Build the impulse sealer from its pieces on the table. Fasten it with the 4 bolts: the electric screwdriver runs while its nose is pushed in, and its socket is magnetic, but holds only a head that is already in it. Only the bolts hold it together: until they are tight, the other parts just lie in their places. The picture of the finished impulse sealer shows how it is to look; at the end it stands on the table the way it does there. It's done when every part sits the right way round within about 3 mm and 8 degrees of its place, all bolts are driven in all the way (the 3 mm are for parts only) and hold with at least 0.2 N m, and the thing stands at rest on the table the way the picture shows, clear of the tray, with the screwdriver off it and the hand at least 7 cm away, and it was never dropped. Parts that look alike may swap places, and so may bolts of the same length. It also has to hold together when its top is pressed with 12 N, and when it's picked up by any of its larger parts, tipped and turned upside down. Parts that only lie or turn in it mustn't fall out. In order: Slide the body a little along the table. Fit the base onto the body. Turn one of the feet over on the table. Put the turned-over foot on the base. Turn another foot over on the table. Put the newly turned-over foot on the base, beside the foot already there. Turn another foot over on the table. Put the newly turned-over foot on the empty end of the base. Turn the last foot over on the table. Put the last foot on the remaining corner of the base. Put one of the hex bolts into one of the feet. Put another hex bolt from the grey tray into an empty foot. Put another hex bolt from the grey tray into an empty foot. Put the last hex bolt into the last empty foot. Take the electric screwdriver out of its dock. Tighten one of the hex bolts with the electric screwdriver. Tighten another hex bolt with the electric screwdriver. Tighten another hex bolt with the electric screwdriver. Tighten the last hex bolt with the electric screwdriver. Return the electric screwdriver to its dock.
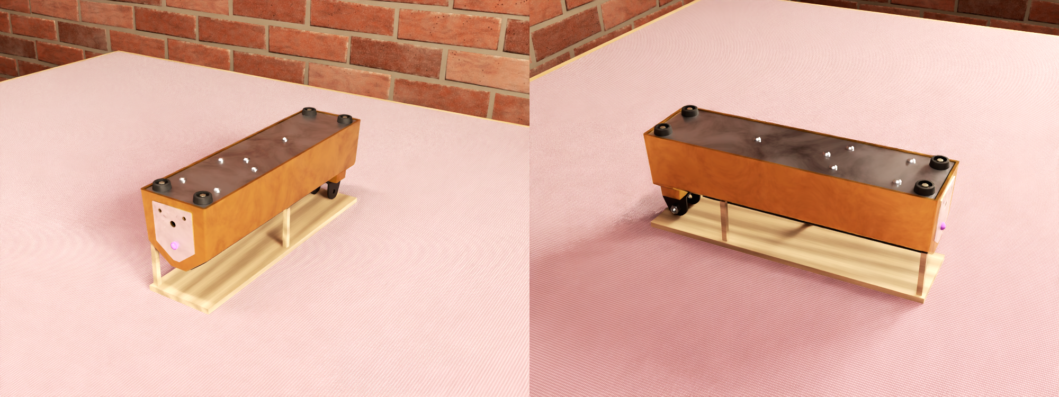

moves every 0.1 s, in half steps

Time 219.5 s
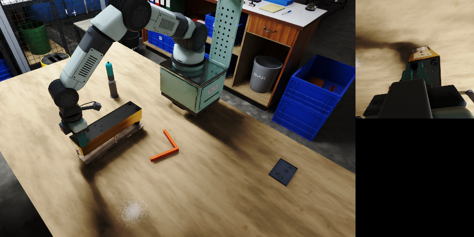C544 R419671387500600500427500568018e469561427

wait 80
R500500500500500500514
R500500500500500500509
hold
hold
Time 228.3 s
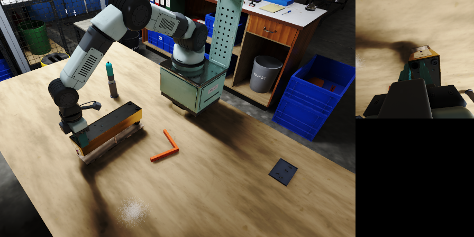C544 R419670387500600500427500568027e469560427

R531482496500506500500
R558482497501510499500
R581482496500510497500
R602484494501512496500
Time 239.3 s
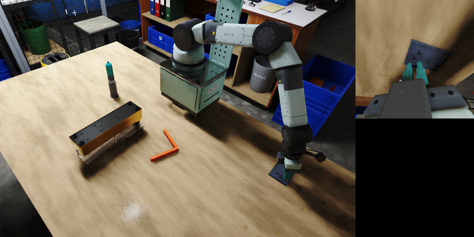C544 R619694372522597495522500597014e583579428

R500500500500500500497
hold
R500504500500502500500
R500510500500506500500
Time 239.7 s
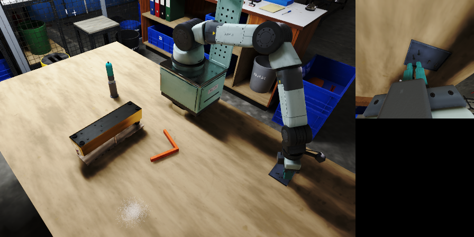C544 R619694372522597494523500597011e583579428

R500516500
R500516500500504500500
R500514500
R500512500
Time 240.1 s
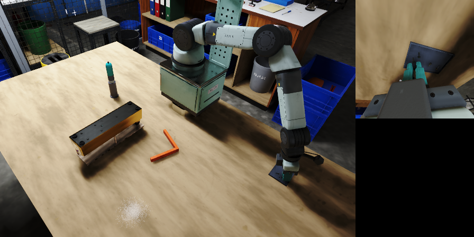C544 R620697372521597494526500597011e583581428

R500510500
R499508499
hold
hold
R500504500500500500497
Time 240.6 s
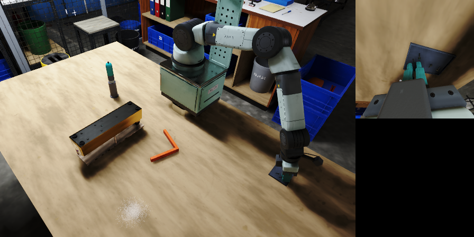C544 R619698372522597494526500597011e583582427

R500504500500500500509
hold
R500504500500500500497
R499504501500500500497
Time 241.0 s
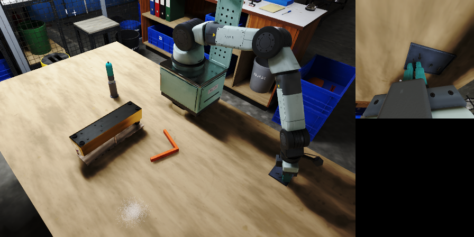C544 R619698372521597494526500597010e583582427

hold
hold
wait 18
R500504500500500500505
hold
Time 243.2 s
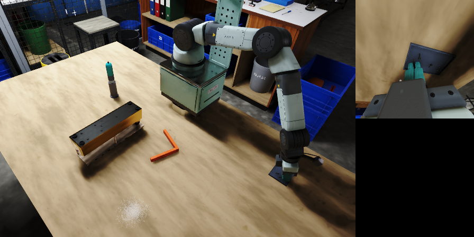C544 R619698372521597494526500597006e583582427

hold
hold
R500504500500500500489
hold
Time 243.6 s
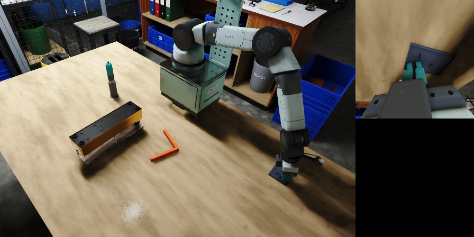C544 R619698372521598494526500597006e583582427

hold
hold
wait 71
R499502501
R499498501
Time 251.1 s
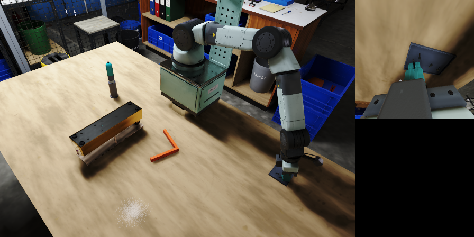C544 R619698372521597494526500597005e583582427

R497494503501498499500
R495488506503496497500
R488484510507492496500
R476484516513484493500
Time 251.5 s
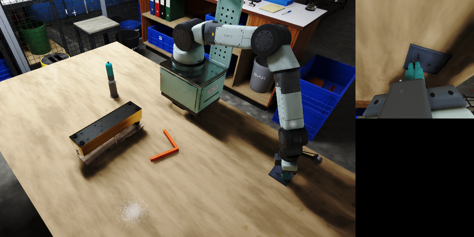C544 R618696374523597497523497597005e581579426

R465484522517476488500
R463482528518472484500
R461480532521472484500
R456482535521472484500
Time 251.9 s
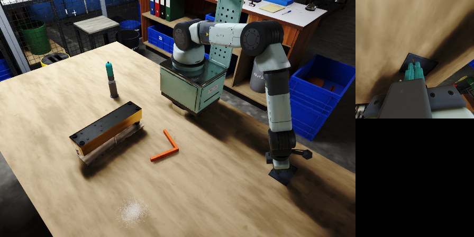C544 R610693379532594515503483599005e569575418

R449482537521472484500
R445482538521472484500e451496473
R442480541522470485500
R440480543522470485500
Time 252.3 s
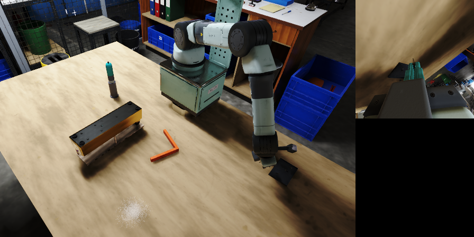C544 R599689388537586536480470593005e558573412

R438480543521472484500
R431480545522472482500
R426478546524470484500
R422476545522470485500
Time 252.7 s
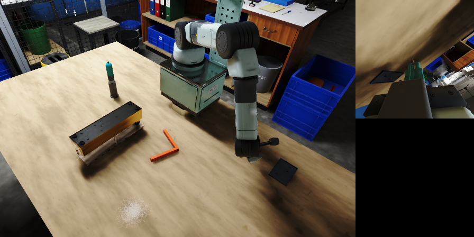C544 R584684397537574556457460581005e547573408

R419476545519470485500
R415474546521470484500
R411472545522470485500
R407472544522470485500
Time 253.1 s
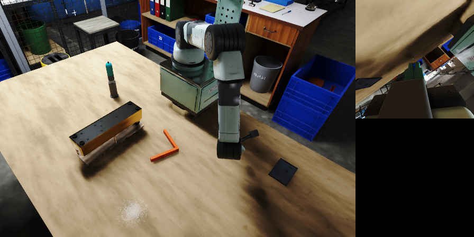C544 R566678407531560573436456563005e538574405

R405472543522470485500
R402472540521472484500
R401472538521470484500
R398472538519470485500e472506495
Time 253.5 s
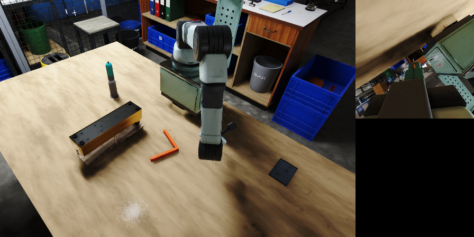C544 R546672415521545587420457541005e529575403

R398474538521470487500
R395474536521470487500
R393476532522470485500
R393476526521470484500
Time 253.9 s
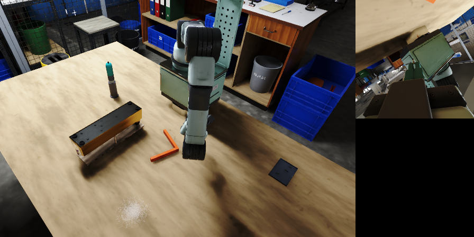C544 R523666423505530595409462517005e522576402

R392476525519470485500
R392478525519470485500
R390480523519470485500
R389484519521470484500
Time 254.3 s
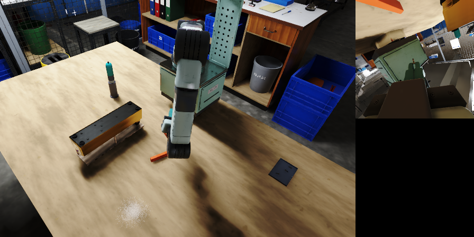C544 R500661428487516598404472492005e514578402

R392488516519470485500
R390492517519470485500
R389494516519470485500
R393498512519470485500
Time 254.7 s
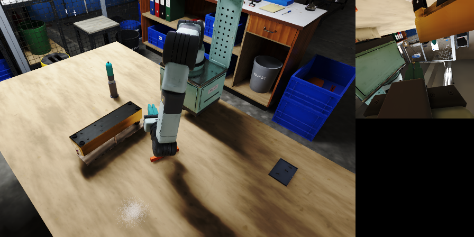C544 R477659431468504595406486469005e507581402

R400502507518472487500
R422506501514478488500
R445506497510482490500
R469506498
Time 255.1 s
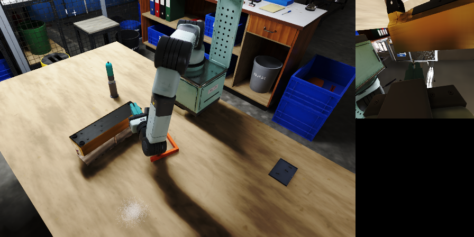C544 R460660432453497588412499453005e502584402

R487502499501496499500
hold
hold
hold
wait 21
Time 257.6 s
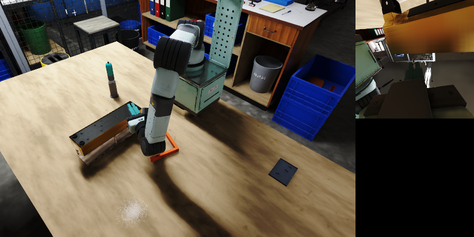C544 R458660432452497588412500452005e502585402

R504502507
R510504518
R516504526
R522506532
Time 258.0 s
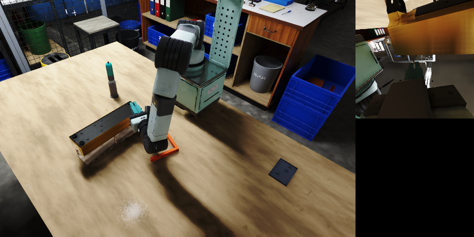C544 R461661436452497587412500452005e503584402

R519506529
R515508522
R509510514
R504512504
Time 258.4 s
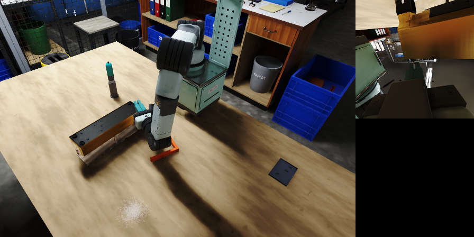C544 R463662440452497588412500452005e504585401

R501510501
hold
hold
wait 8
R501502499
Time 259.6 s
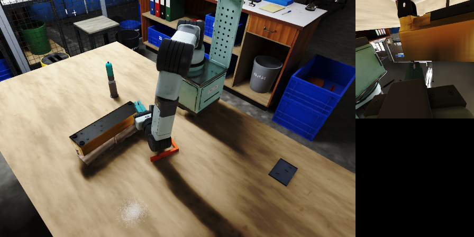C544 R464664440452497588412500452005e504586401

hold
R500502500
R499502501
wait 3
R497502500
R499502499
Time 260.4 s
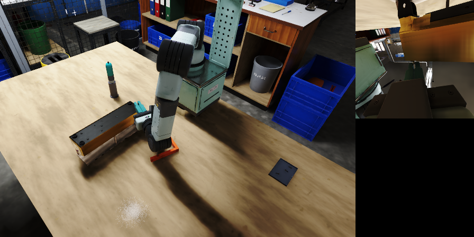C544 R464664440452497588412500452005e504586401

hold
R501502499
hold
R503502500
R501502501
hold
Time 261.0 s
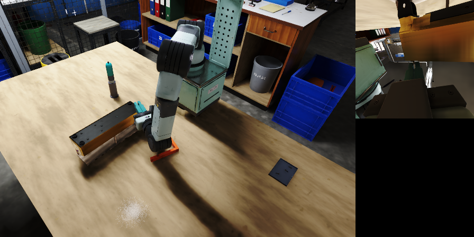C544 R464664440452497588412500452005e504586401

R499502501500500500500
R497502500
hold
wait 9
Re517502497
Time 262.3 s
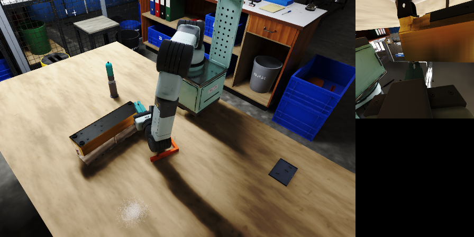C544 R463664440452496588412500452005e504586401

hold
hold
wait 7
R500500500
R500498500
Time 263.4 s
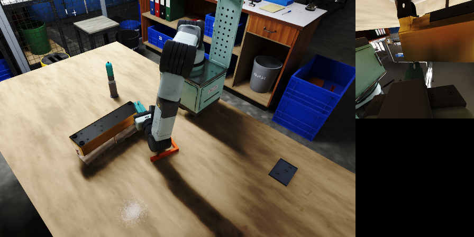C544 R463664440452496588412500452005e506587401

R497498497
R493498496
R493498496
R501498496
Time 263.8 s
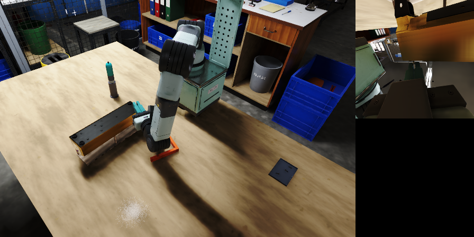C544 R462663439452497588412500452005e505586401

R506500497
R510500498
R509500503
R507500504
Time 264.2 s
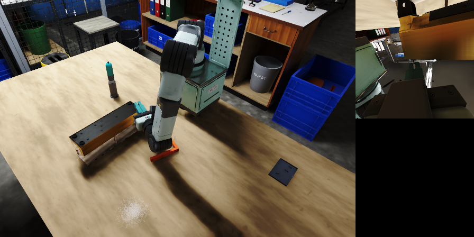C544 R464663439452496588412500452005e506586401

R504500507
R502500507
R497500509
R495500506
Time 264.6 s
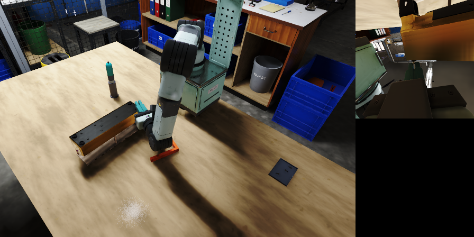C544 R464663441452496588412500452005e506586401

R493500504
R490500502
R490500499
R493500496
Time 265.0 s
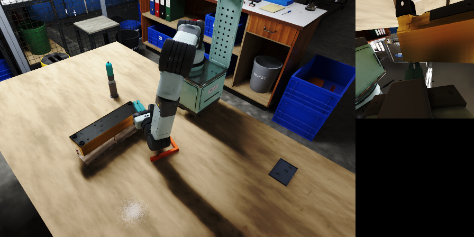C544 R462663441452497588412500452005e505586401

R498500493
R500500492
R503500491
R505500494
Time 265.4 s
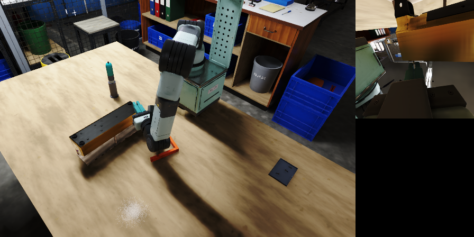C544 R463663439452497588412500452005e505586401

R508500497
R508500500
R503500503
R499500504
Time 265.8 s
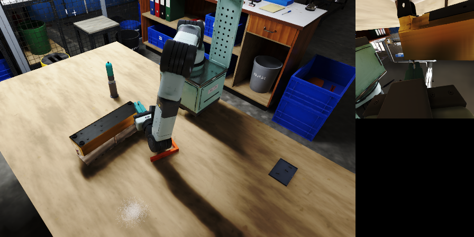C544 R464663440452497588412500452005e506586401

R497500506
hold
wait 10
R500502500
hold
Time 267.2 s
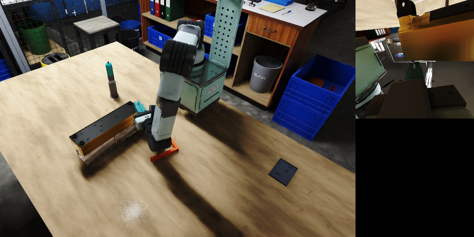C544 R463663440452497588412500452005e506586401

R497502500
hold
R500502500
R501502499
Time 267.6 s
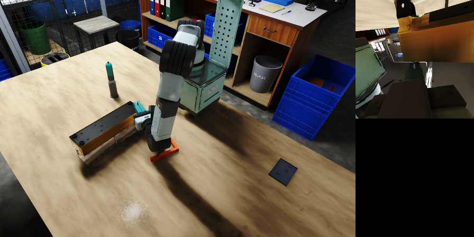C544 R463664440452496588412500452005e506587401

R503502500
hold
hold
R501502501
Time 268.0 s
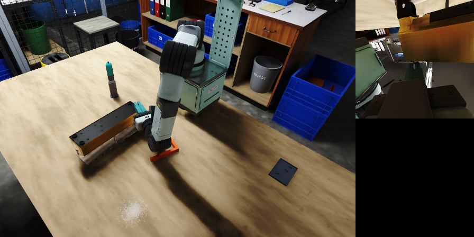C544 R463664440452496587412500452005e506587401

R500502503
R499500501
R499500499
R497502497
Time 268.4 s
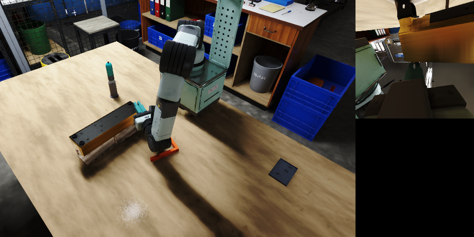C544 R463664440452497588412500452005e506587401

R499502499
R501502499
hold
R501502501
hold
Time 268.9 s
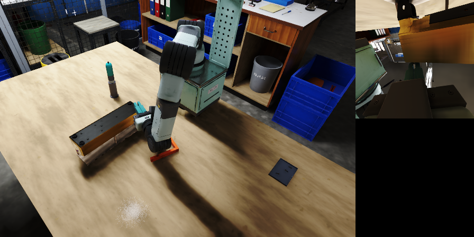C544 R463664440452496587412500452005e506587400

hold
hold
R500502500
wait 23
R500500500
hold
R500502500
hold
hold
hold
hold
hold
hold
hold
Re510502498
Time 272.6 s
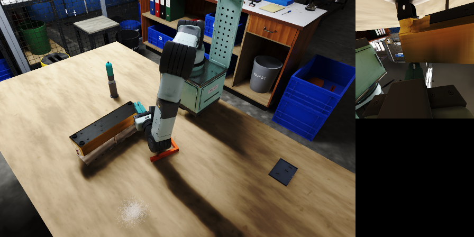C544 R463664440452496588412500452005e506587400

hold
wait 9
R499502501
hold
hold
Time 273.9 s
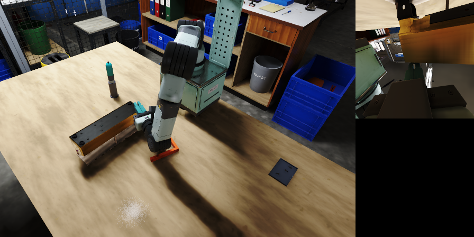C544 R463664440452496588412500452005e507588400

R499502499
R500502497
R501502499
hold
R503502500
hold
